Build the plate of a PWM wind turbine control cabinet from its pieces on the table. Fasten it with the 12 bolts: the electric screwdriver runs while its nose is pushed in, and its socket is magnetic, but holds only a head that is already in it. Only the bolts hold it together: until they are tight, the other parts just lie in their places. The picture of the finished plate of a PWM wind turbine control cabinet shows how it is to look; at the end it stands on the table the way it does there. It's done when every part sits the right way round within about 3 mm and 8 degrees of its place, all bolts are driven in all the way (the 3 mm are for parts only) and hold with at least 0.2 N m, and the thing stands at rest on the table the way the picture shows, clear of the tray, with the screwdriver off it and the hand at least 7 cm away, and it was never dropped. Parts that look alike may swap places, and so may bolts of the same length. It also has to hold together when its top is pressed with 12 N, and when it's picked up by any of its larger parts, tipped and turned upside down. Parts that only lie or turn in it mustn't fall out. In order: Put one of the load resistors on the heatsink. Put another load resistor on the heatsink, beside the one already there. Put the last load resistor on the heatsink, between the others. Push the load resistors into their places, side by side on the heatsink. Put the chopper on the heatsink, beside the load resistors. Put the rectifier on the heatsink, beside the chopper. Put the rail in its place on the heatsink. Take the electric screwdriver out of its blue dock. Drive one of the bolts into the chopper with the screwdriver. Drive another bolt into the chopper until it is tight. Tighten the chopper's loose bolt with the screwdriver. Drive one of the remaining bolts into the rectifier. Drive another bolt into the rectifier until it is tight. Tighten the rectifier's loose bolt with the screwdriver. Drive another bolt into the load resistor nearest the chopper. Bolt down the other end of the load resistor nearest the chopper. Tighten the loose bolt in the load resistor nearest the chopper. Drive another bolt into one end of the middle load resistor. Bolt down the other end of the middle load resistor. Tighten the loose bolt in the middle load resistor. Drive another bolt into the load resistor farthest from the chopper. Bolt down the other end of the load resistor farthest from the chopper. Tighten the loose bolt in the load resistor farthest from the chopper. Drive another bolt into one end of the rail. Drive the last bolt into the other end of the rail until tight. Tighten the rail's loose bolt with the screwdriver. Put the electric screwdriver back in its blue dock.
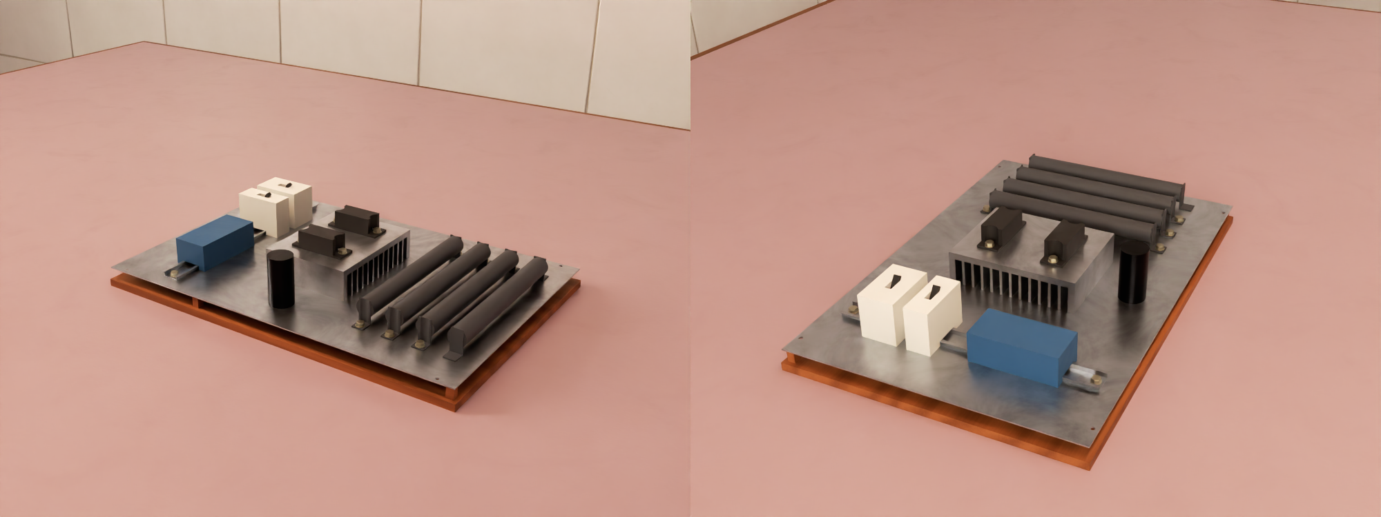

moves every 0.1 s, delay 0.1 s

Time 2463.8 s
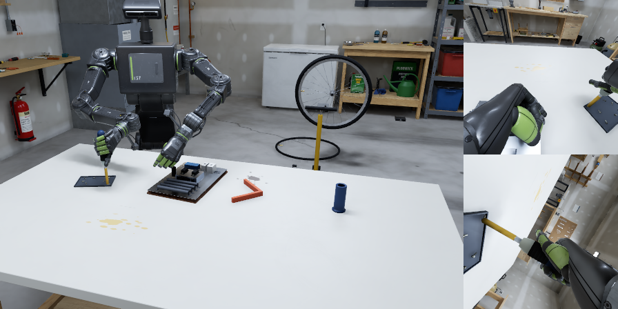C521 R357643620410528466537507407000t564597577i522531574m505529563r489528558l473538570e329617700 L421656622438577514509490599000t521456580i517453624m506456574r490460566l478462560e483594707

R501499502500508501500e517495496
R502498501500508500500
R502498500
R501498499
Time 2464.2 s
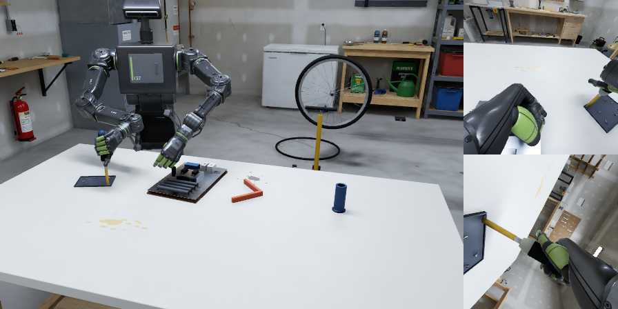C521 R358642621407527474529507405000t565597577i522531574m505529563r489528558l473538570e334615699 L421656622438577514509490599000t521456580i517453624m506456574r490460566l478462560e483594707

hold
hold
R500497500i500500496
hold
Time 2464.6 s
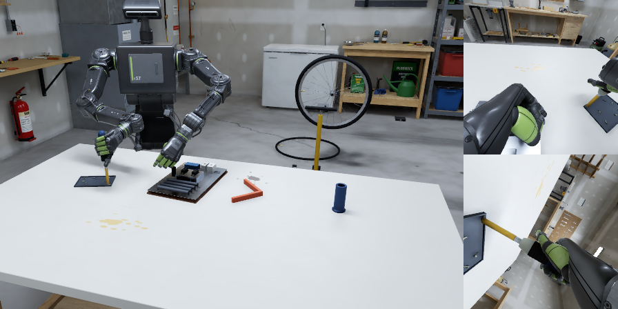C521 R358642621407527474529508405000t565597577i522531574m505529563r489528558l473538570e335615698 L421656622438577514509490599000t521456580i517453624m506456574r490460566l478462560e483594707

hold
hold
R498497501
R498496502
R499495502
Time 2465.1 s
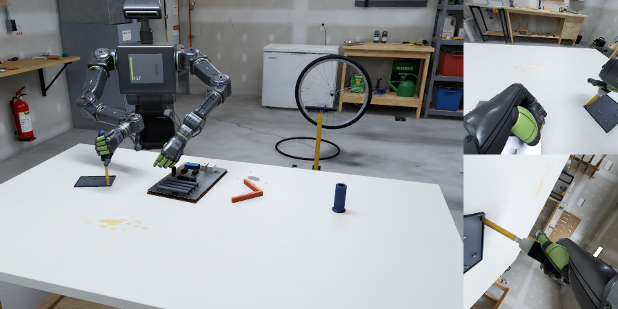C521 R358642620407527474529508405000t565597577i521531574m505529563r489528558l473538570e335615698 L421656622438577514509490599000t521456580i517453624m506456574r490460566l478462560e483594707

R499494502
R499492501
R499491501
R499492501
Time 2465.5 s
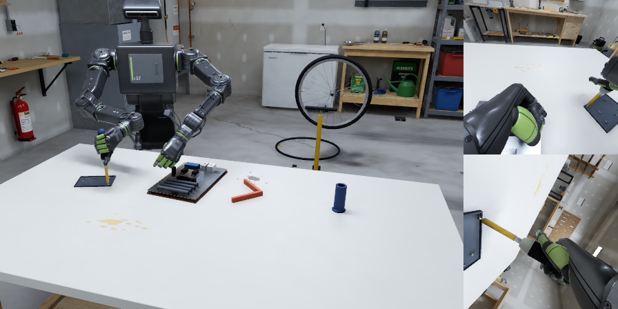C521 R358640620407527474529507405000t565597577i521531574m505529563r489528558l473538570e334615698 L421656622438577514509490599000t521456580i517453624m506456574r490460566l478462560e483594707

R499494502
hold
R499498501
hold
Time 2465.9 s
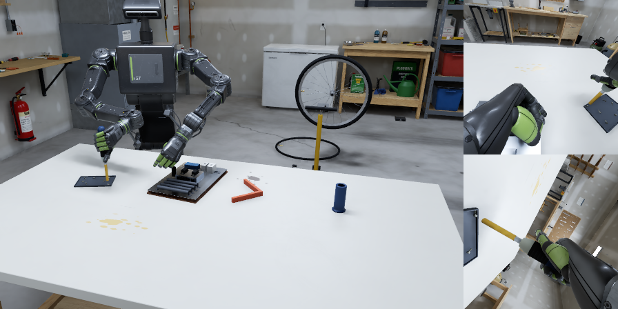C521 R358638621407527474529507405000t565597577i521531574m505529563r489528558l473538570e333614698 L421656622438577514509490599000t521456580i517453624m506456574r490460566l478462560e483594707

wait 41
R497499502499500498500
R493500504498499495500
R488502506496498491500
R484504507494497488500
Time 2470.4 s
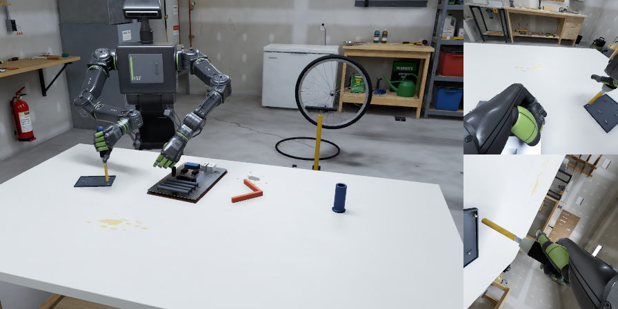C521 R357639621408529473530505405000t565597577i521531574m505529563r489528558l473538570e331615698 L421656622438577514509490599000t521456580i517453624m506456574r490460566l478462560e483594707

R482505508493496486500
R481507509493496485500
R481508509493496485500
R481510508493496485500
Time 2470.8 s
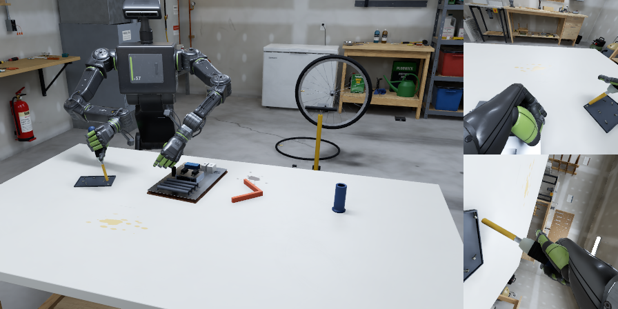C521 R350642624417544464535489407000t565597577i521531574m505529563r489528558l473538570e317619703 L421656622438577514509490599000t521456580i517453624m506456574r490460566l478462560e483594707

R482511506493497485500
R482512505493497485500e473504518
R484513505493496485500
R484514505492496485500
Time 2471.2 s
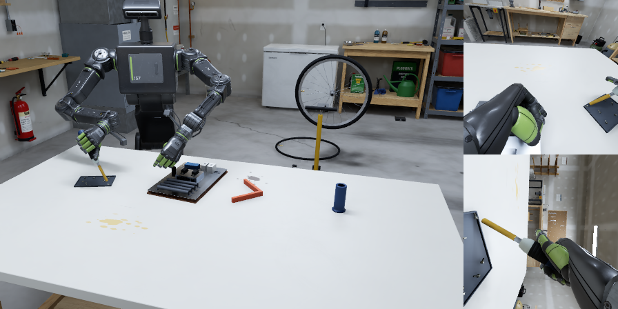C521 R343649625431556455535472411000t565597577i521531574m505529562r489528558l473538570e304622711 L421656622438577514509490599000t521456580i517453624m506456574r490460566l478462560e483594707

R485516505492496485500
R486516504493496485500
R487516503493496485500
R488516502493496485500
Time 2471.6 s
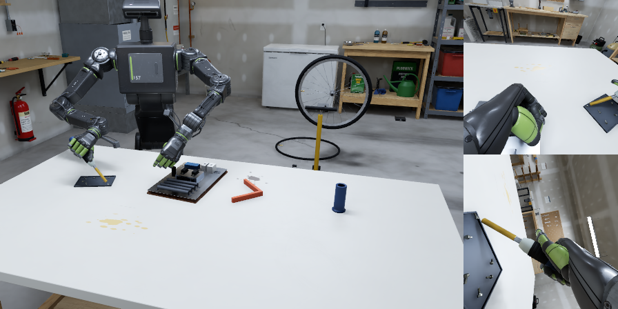C521 R337656626448565445532455417000t565597577i521531574m505529562r489528558l473538570e294624720 L421656622438577514509490599000t521456580i517453624m506456574r490460566l478462560e483594707

R489516502493496485500
R491515501493496487500e492503512
R493513501494497489500
R495510500496498490500
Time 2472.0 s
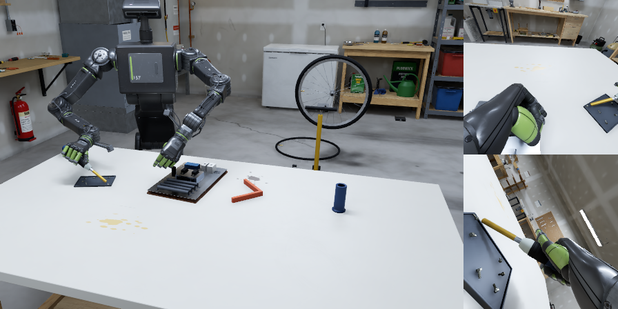C521 R333664626465568435526440424000t565597577i521531574m505529562r489528558l473538570e289626727 L421656622438577514509490599000t521456580i517453624m506456574r490460566l478462560e483594707

R497507500497498493500
R499502501
R500499501500500499500
R500498501
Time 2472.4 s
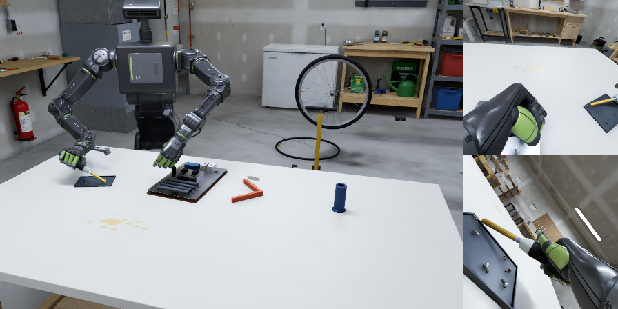C521 R332668626474567431522434428000t565597577i521531574m505529562r489528558l473538570e288628730 L421656622438577514509490599000t521456580i517453624m506456574r490460566l478462560e483594707

hold
hold
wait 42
R501499501
R503501502
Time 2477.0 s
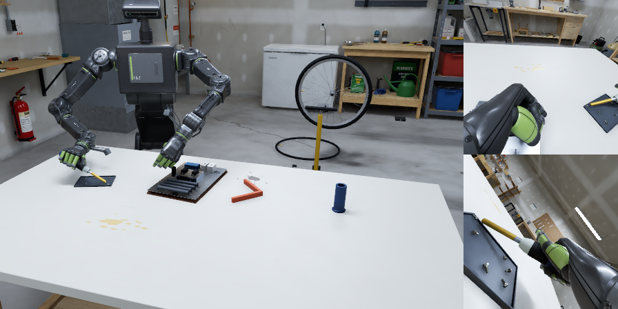C521 R332668626474568431521434428000t565597577i521531574m505529562r489528558l473538570e289628730 L421656622438577514509490599000t521456580i517453624m506456574r490460566l478462560e483594707

R505502501
R505502500
R504502500
R502503500
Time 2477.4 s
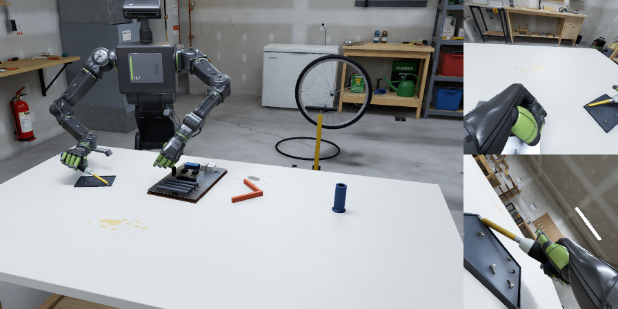C521 R334670625474568431521434428000t565597577i521531574m505529562r489528558l473538570e290629729 L421656622438577514509490599000t521456580i517453624m506456574r490460566l478462560e483594707

R500502499
hold
R500500499
R500500500500501501500
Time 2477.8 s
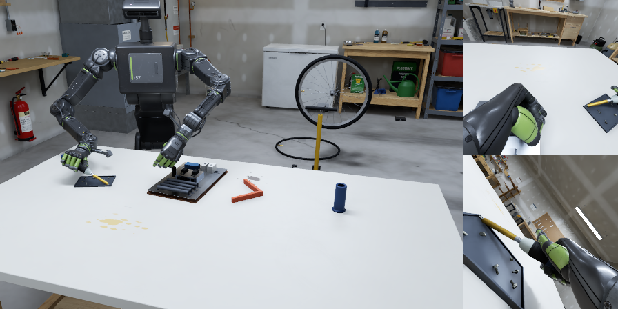C521 R334671625475568431521434428000t564597577i521531574m505529562r489528558l473538570e291629729 L421656622438577514509490599000t521456580i517453624m506456574r490460566l478462560e483594707

hold
R500499500
hold
hold
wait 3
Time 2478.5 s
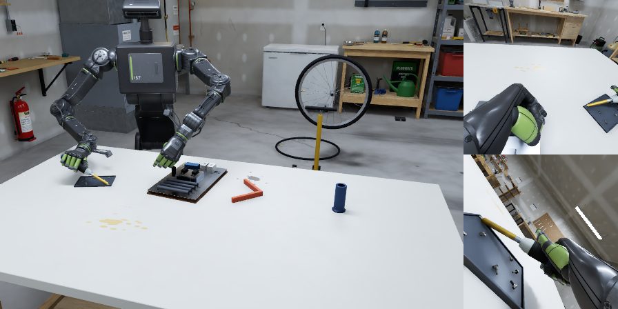C521 R334671625475568431521434428000t565597577i521531574m505529562r489528558l473538570e291629729 L421656622438577514509490599000t521456580i517453624m506456574r490460566l478462560e483594706

hold
hold
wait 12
R500499501501502501500
R500500501504503500500
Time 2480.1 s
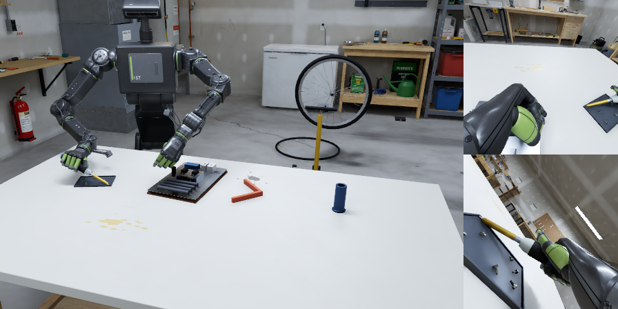C521 R334671625475568431521434428000t565597577i521531574m505529562r489528558l473538570e291629729 L421656622438577514509490599000t521456580i517453624m506456574r490460566l478462560e483594706

R500500501506504499500
R501500502507505499500
R501500502507505499500
R501500502507505499500r500502496
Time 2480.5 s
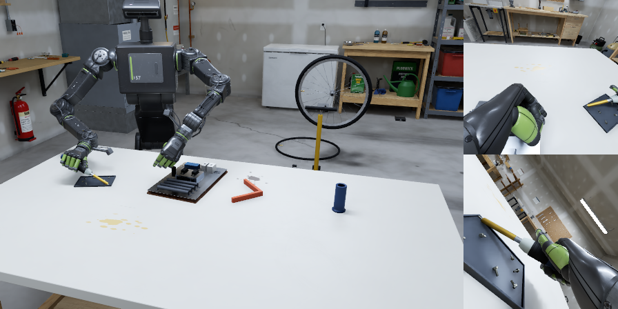C521 R334672626474575439515440421000t565597577i521531574m505529562r489528558l473538570e291629728 L421656622438577514509490599000t521456580i517453624m506456574r490460566l478462560e483594706

R501500502506504500500
R501499503505503500500
R501498504504503500500
R501498503503503500500
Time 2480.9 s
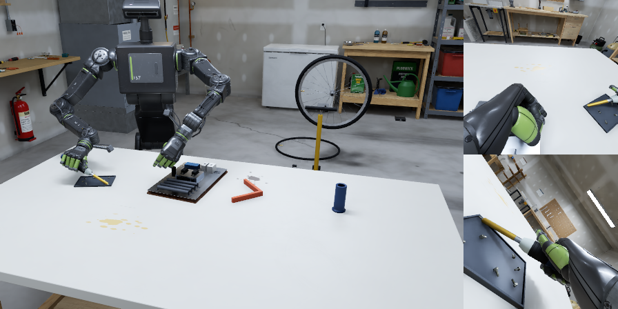C521 R334672627473580446511447416000t564597577i521531574m505529562r489528558l473538570e291628727 L421656622438577514509490599000t521456580i517453624m506456574r490460566l478462560e483594706

R501499502503502500500
R501499501503502500500
R501500500503502500500
R501500500504502500500
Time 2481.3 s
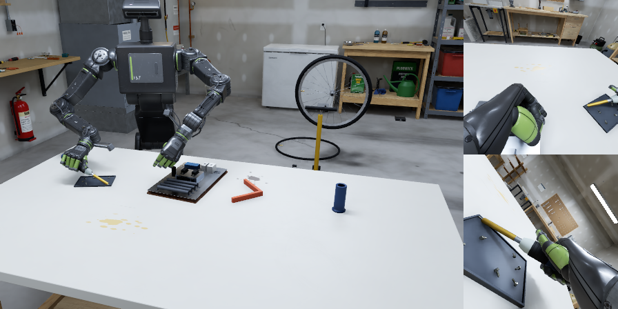C521 R334672628473582450508451413000t565597577i521531574m505529562r489528558l473538570e292628726 L421656622438577514509490599000t521456580i517453624m506456574r490460566l478462560e483594707

R501500501505503499500
R501500502506504499500
R501500503507505499500
R501500503508505499500
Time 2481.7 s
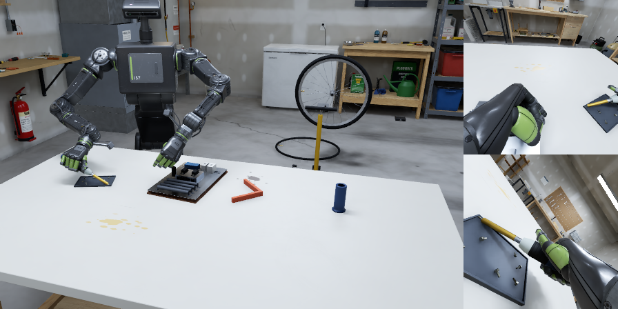C521 R334673629473587458503457410000t565597577i521531574m505529562r489528558l473538570e292627725 L421656622438577514509490599000t521456580i517453624m506456574r490460566l478462560e483594706

R501500503507505499500e505497491
R501499502504503500500
hold
hold
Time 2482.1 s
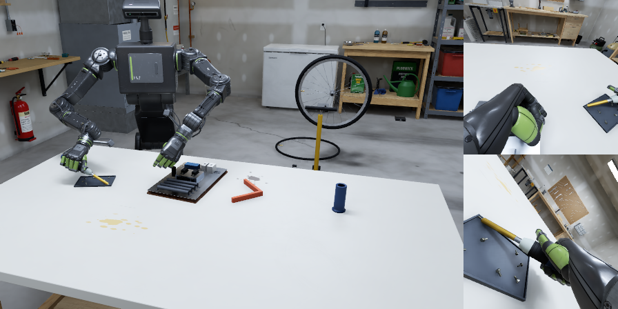C521 R334674630474590466499464407000t565597577i521531574m505529562r489528558l473538570e293626723 L421656622438577514509490599000t521456580i517453624m506456574r490460566l478462560e483594706

hold
hold
hold
hold
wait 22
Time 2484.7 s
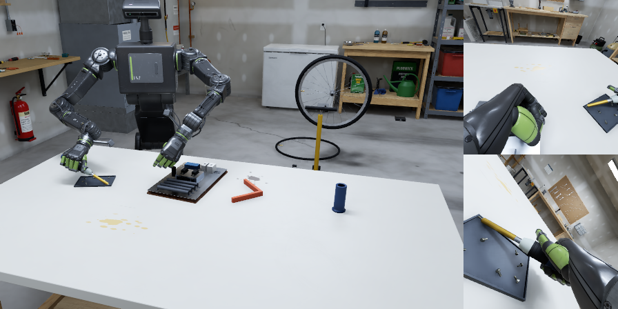C521 R334673630474590466499465406000t565597577i521531574m505529562r489528558l473538570e293626723 L421656622438577514509490599000t521456580i517453624m506456574r490460566l478462560e483594706

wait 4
R500499500501501501500
R500499501504503500500
R501500503506505499500
R501500503507505499500
R501499503507505499500i500500496
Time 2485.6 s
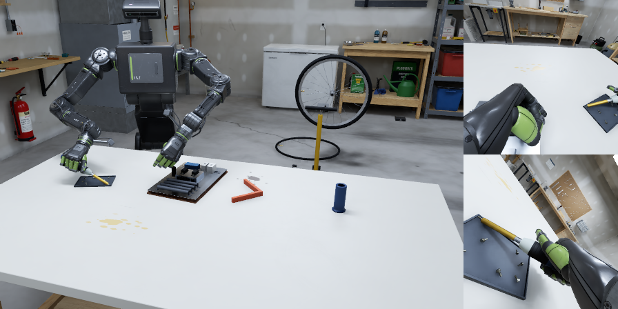C521 R334674631474592471495469405000t565597577i521531574m505529562r489528558l473538570e294626722 L421656622438577514509490599000t521456580i517453624m506456574r490460566l478462560e483594707

R500499502507504500500
R500499502506504500500
R499499503505504500500
R499498504504503500500
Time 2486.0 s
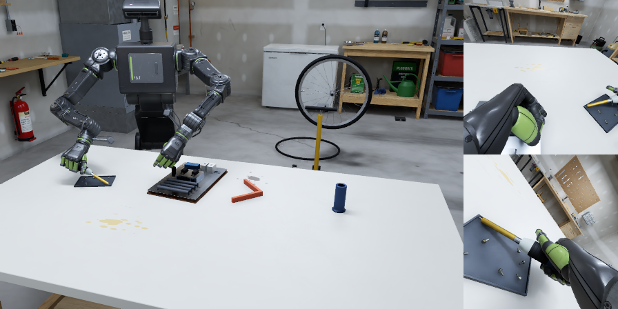C521 R335674632476595482490479403000t565597577i521531574m505529562r489528558l473538570e296625720 L421656622438577514509490599000t521456580i517453624m506456574r490460566l478462560e483594707

R499498503504503500500
R500498502503502500500
R501499501502502500500
R501499501503502500500
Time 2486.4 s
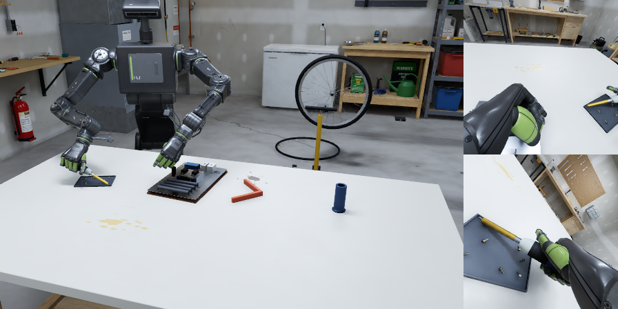C521 R334674633477596488487484402000t565597577i521531574m505529562r489528558l473538570e296625719 L421656622438577514509490599000t521456580i517453624m506456574r490460566l478462560e483594707

R501499501504502500500
R501499502505503500500
R501499503507504499500
R500499503508505499500
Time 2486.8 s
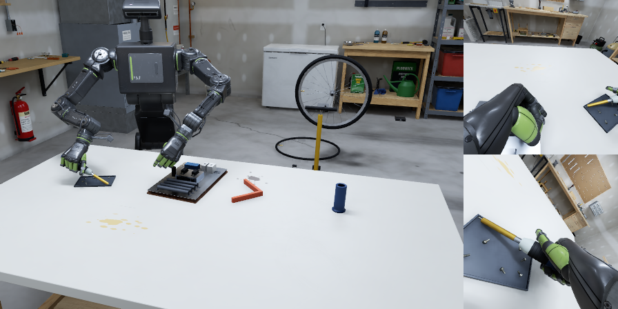C521 R335674634478597494484490402000t565597577i521531574m505529562r489528558l473538570e298625718 L421656622438577514509490599000t521456580i517453624m506456574r490460566l478462560e483594707

R501499503507505499500
R501499504506504499500
R500499503504502500500
R500498501502501501500
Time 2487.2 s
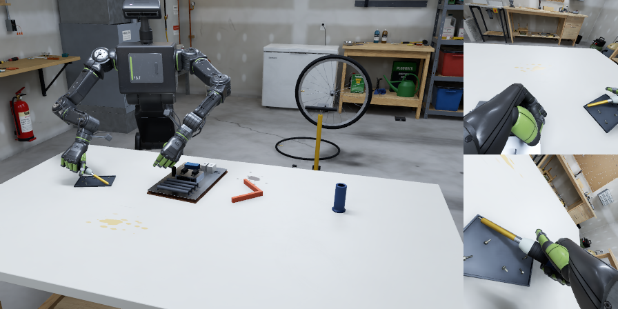C521 R336674635481598505478501402000t565597577i521531574m505529562r489528558l473538570e300624715 L421656622438577514509490599000t521456580i517453624m506456574r490460566l478462560e483594707

hold
R500499501
hold
hold
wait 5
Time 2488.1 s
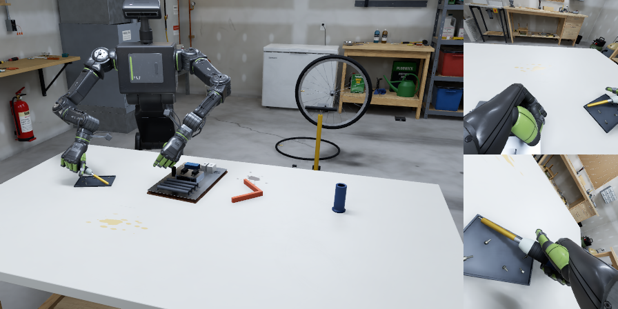C521 R336674636481598507477502403000t565597577i521531574m505528562r489528558l473538570e300624715 L421656622438577514509490599000t521456580i517453624m506456574r490460566l478462560e483594707

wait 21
R500499501501501501500
R501499502504503500500
R501498502507504499500
R501498502508504499500
R501498502507504499500
